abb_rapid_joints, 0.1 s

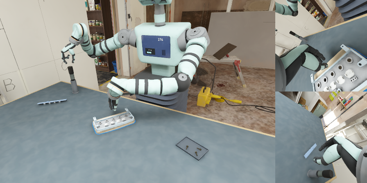R joints 18 66 22 129 113 -154 124, 402 -446 277, 0 0 -100, 76 -65 0, 15, tips 13 20 104, 13 59 105, 5 37 63. L joints 66 16 -53 71 115 -88 -41, 452 -83 72, 3 -6 -100, 51 86 -3, 10, tips 13 -28 105, 17 -51 105, 3 -51 105. Torso joints 229. Base. Camera 1032 449 549, -75 -49 -44, -52 85 -4
T_ROB_R: MoveAbsJ [18.1,65.9,21.7,128.6,113.4,-154.4,124.0], vmax, fine, tool0;
T_ROB_R: g_MoveTo 14.9;
T_ROB_R: Set_thumb [12.8,20.1,104.4];
T_ROB_R: Set_index [13.0,58.5,105.1];
T_ROB_R: Set_middle [4.8,36.5,62.5];
T_ROB_L: MoveAbsJ [66.0,15.5,-53.3,71.1,114.5,-88.1,-41.2], vmax, fine, tool0;
T_ROB_L: g_MoveTo 10.4;
T_ROB_L: Set_thumb [13.3,-27.8,104.6];
T_ROB_L: Set_index [17.4,-50.9,105.5];
T_ROB_L: Set_middle [3.0,-50.8,105.3];
Set_torso [229.5];
Set_base [0.0,0.0,0.0];

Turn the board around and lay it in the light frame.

T_ROB_R: MoveAbsJ [18.0,65.8,21.9,128.4,113.4,-154.5,123.8], vmax, fine, tool0;
T_ROB_R: g_MoveTo 14.7;
T_ROB_R: Set_thumb [12.1,20.2,104.4];
T_ROB_R: Set_index [13.0,57.8,105.1];
T_ROB_R: Set_middle [4.7,36.6,62.7];
T_ROB_L: MoveAbsJ [66.1,15.4,-53.3,70.9,114.5,-88.1,-41.2], vmax, fine, tool0;
T_ROB_L: g_MoveTo 10.7;
T_ROB_L: Set_thumb [13.2,-27.8,104.6];
T_ROB_L: Set_index [17.4,-51.0,105.4];
T_ROB_L: Set_middle [3.0,-51.0,105.4];
Set_base [0.0,-2.1,0.0];
